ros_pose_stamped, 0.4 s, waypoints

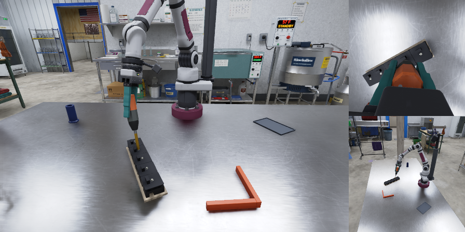R 371 -192 916, 24 -10 -97, -96 14 -25, 33. Camera 896 -5 1137, -91 -7 -40, -7 100 -1
pose: {position: {x: 0.3710, y: -0.1916, z: 0.9158}, orientation: {x: -0.647, y: 0.751, z: -0.116, w: 0.059}}
gripper: {position: 0.0333}

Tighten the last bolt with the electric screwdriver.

pose: {position: {x: 0.3586, y: -0.1968, z: 0.9090}, orientation: {x: -0.640, y: 0.751, z: -0.123, w: 0.102}}
gripper: {position: 0.0000}
